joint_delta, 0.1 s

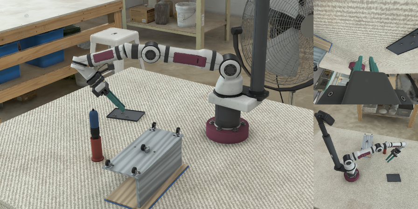R joints 56 73 32 -64 150 -73, 231 -353 116, -38 49 -78, -72 -69 -8, 20. Camera 1475 824 887, -71 -57 -41, -61 79 -3

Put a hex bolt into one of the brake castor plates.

R564539460518475559500
